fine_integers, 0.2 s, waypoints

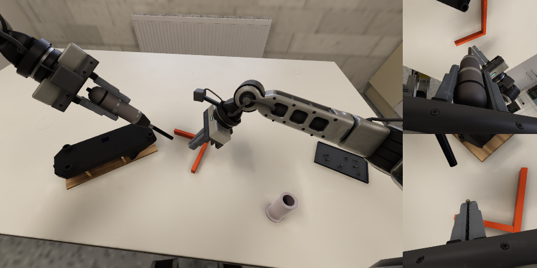R 417 -17 85, 0 62 -78, 99 -9 -8, 2. L 420 142 239, 0 -63 -77, 59 -63 51, 35. Base. Head -6 50. Camera 117 -8 489, 64 -7 -77, -10 -99 0
41743,-1721,8496,-19263,-17057,-5966,171,42013,14154,23939,23555,7618,-2728,3505,0,0,0,-1043,8734

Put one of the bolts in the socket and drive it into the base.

41899,1682,10296,-17931,-17887,-6945,0,41912,14208,24110,23556,7616,-2732,2506,-41,3,-6,-1037,8734
